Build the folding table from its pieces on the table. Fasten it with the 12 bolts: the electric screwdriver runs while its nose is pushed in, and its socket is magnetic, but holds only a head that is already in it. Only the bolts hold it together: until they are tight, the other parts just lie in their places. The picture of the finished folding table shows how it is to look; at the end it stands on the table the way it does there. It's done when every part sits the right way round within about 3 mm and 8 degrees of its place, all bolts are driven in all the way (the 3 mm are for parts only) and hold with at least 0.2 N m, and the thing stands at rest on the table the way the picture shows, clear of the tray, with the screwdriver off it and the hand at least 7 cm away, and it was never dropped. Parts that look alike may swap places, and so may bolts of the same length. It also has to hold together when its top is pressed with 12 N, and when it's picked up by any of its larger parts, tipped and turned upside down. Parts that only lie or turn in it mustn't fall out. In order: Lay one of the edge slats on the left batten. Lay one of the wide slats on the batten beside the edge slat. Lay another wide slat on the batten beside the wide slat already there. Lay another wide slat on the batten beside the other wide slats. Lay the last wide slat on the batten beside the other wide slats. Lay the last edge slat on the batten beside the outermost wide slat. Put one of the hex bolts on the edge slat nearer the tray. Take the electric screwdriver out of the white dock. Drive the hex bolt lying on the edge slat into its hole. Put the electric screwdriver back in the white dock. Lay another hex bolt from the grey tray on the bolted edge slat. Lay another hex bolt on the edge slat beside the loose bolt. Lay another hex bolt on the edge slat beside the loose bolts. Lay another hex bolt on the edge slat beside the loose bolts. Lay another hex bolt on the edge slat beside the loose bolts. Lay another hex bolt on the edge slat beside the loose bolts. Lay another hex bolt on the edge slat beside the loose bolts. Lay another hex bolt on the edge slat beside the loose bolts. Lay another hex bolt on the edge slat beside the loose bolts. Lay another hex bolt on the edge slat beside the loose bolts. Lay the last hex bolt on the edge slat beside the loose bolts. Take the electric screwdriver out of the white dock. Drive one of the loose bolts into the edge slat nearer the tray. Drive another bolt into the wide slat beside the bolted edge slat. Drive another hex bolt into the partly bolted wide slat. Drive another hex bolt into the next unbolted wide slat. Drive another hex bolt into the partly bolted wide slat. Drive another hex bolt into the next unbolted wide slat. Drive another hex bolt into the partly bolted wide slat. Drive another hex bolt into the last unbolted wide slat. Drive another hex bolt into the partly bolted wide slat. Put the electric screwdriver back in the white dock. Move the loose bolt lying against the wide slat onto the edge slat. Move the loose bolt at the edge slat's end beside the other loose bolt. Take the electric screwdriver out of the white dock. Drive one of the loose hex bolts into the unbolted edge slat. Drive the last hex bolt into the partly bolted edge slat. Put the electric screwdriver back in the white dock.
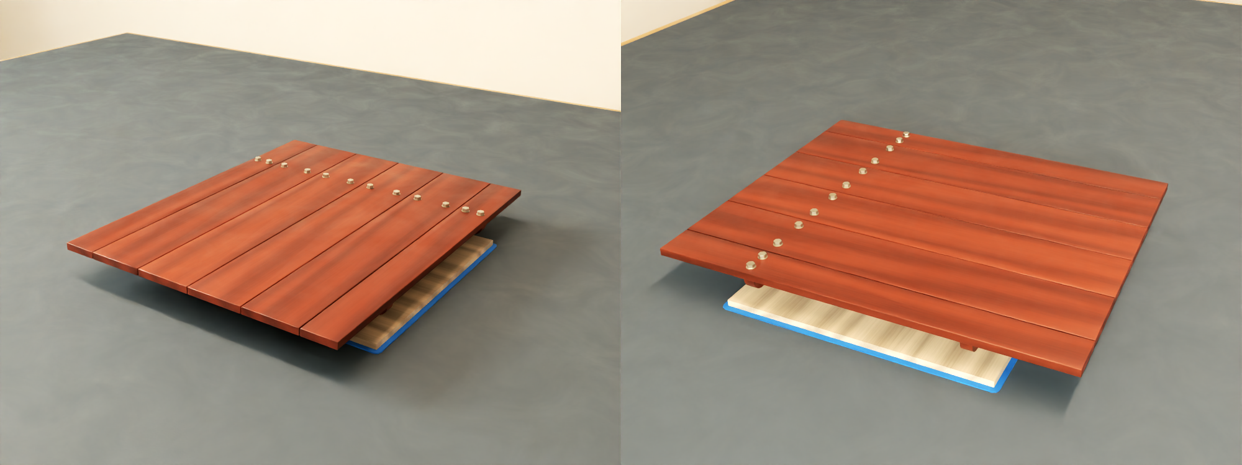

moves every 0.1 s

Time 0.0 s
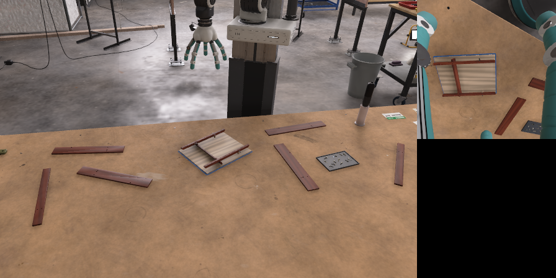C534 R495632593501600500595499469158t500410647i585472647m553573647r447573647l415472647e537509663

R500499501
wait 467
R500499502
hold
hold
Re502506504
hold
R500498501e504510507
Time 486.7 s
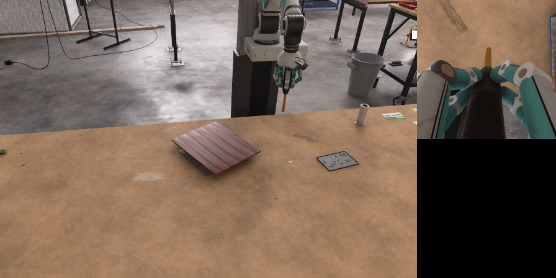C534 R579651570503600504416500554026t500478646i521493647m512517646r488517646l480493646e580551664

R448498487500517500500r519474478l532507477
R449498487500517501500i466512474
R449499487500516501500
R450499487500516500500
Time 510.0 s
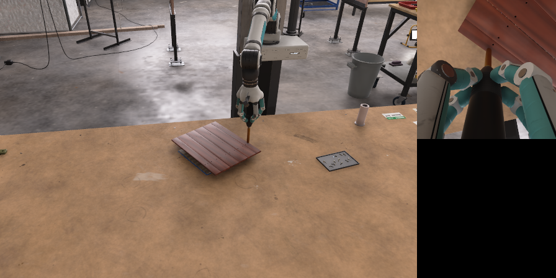C534 R541675544506600503464499593026t500478646i520493647m513517646r488517646l480493646e561584637

R501507503t502524485
R501508503t502524485
R501509503t502524485
Rt502524486
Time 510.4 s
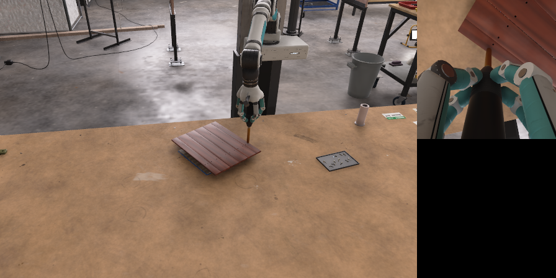C534 R541676544505600503464499593026t500478646i520493646m513517646r488517646l480493646e561584637

R501510503t502524486
R501511504t500525485i467511476m480473477r519474477l531511477
hold
R501512504
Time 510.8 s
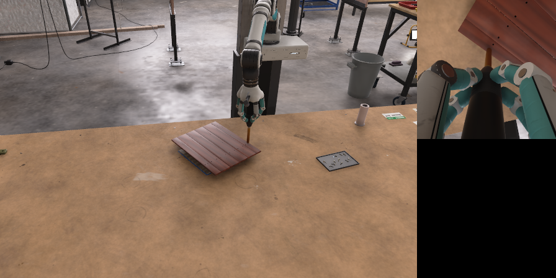C534 R541676544505600502464500593026t500479646i520493646m512518646r488517646l480493646e562583637

hold
R502513504
hold
R501514503
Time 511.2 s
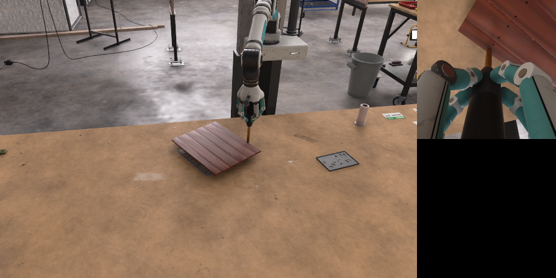C534 R541676544505600502464500593026t500479646i520493646m512518646r488517646l480493646e562583637

R501515503
R500516503
hold
R500517503
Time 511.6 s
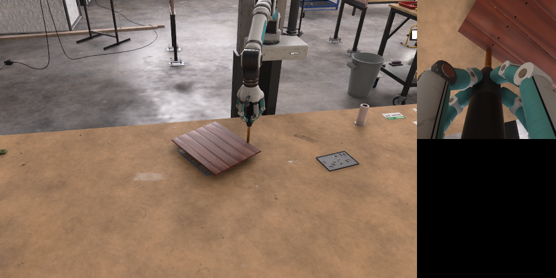C534 R541676544505600502464500593026t500479646i520493646m512518646r487517646l480493646e562584637

hold
R500518503i467511476
R500519503
Rt500524485
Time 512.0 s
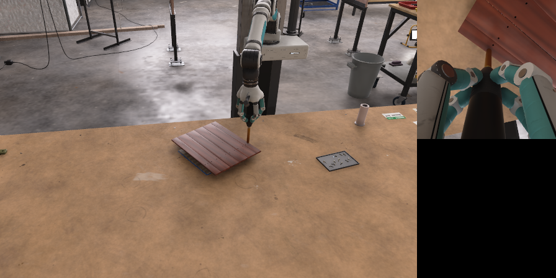C534 R541676544505600502464500593026t500479646i520493646m511518646r487516646l480493646e561584637

hold
hold
hold
hold
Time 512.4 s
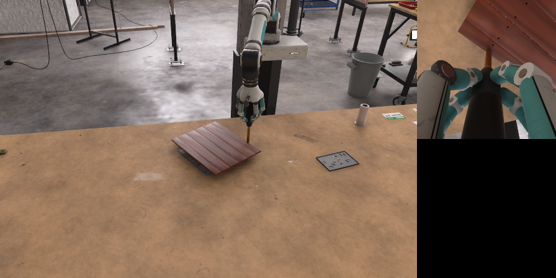C534 R541676544505600502464500593026t500479646i520493646m511518646r487517646l480493646e561584637

hold
hold
R501519503
hold
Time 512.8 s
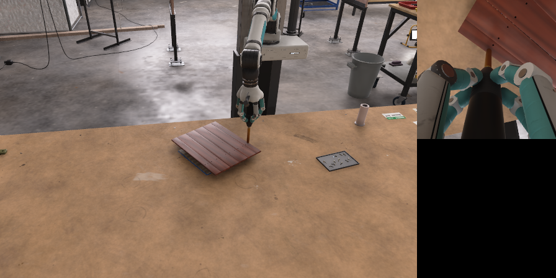C534 R541676544505600502464500593026t500479646i520493646m511518646r487517646l480493646e561584637

hold
hold
hold
hold
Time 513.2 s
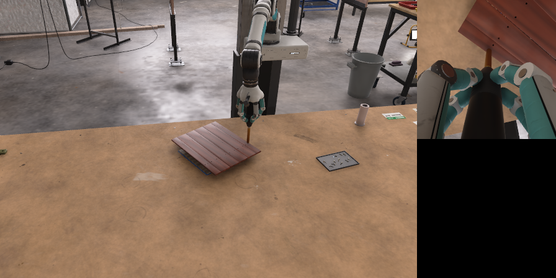C534 R541676544505600502464500593026t500479646i520493646m511518646r487517646l480493646e561584637

hold
hold
hold
hold
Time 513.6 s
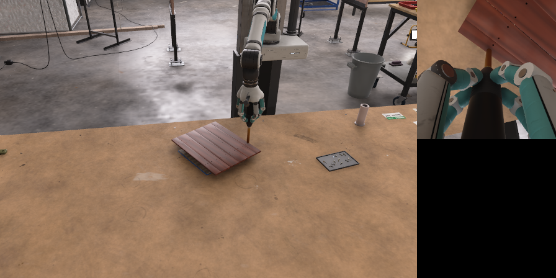C534 R541676544505600502464500593026t500479646i520493646m511518646r487516646l480493646e561584637

hold
hold
hold
hold
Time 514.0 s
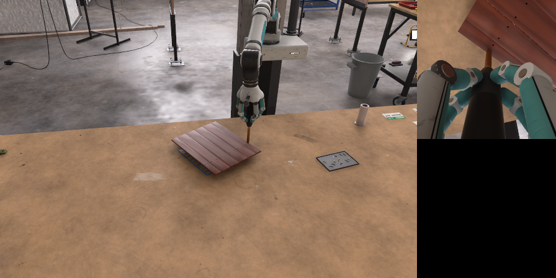C534 R541676544505600502464500593026t500479646i520493646m511518646r487516646l480493646e561584637

hold
hold
hold
hold
